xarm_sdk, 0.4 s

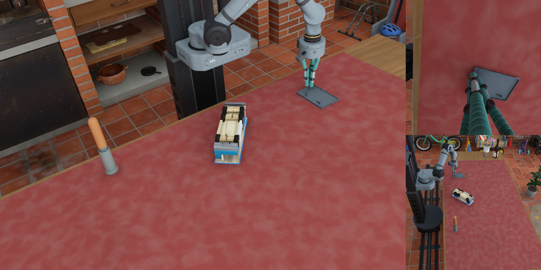R 393 300 25, 1 -1 -100, 47 88 0, 5. Base. Camera 1435 -639 906, -72 29 -63, 46 88 -13
arm.set_servo_cartesian([392.9, 300.2, 25.4, -179.8, 0.5, 152.0])
arm.set_gripper_position(36)
base.move(0.0, 0.0, 0.0)

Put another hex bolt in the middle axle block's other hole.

arm.set_servo_cartesian([403.5, 299.2, 40.3, -179.8, 0.5, 152.0])
arm.set_gripper_position(0)
